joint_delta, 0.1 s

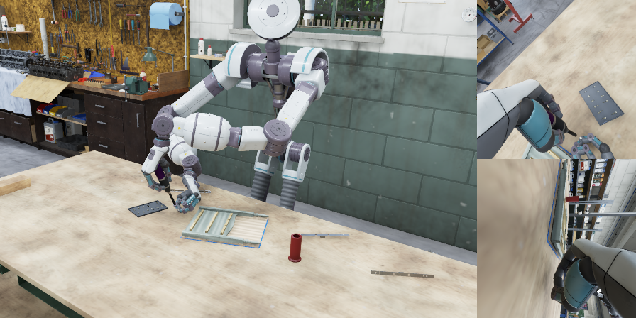R joints 49 45 -73 106 -23 -29 14, 675 -86 781, 83 -13 -55, 22 97 10, 0, tips 24 50 133, 28 66 135, 9 54 84. L joints 78 9 -63 72 50 -93 40, 749 -98 934, -44 11 -89, -87 19 45, 23, tips 19 -31 152, 33 -74 154, 7 -75 155. Torso joints 526. Base. Camera 1916 1053 1608, -78 -53 -33, -56 82 3

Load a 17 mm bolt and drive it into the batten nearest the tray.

Rt500502500i501498498m500500500 L500500500501500499500485t504466488i498518493m501522488 B500500500
